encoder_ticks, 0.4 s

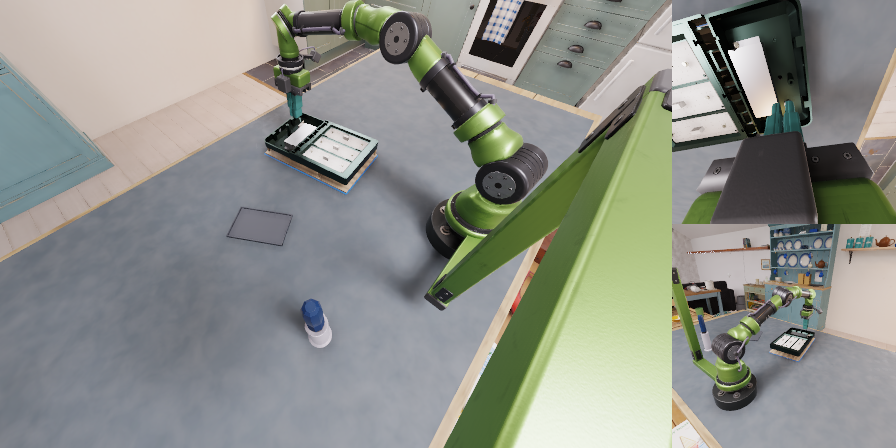R joints 6 59 17 44 -40 92 -120, 590 7 97, 1 4 -100, 99 13 2, 6. Camera 27 448 533, 36 -41 -84, -75 -67 0
2121,2721,2237,2551,1594,3096,686,6

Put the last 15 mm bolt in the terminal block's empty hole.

2072,2753,2192,2538,1538,3075,720,0
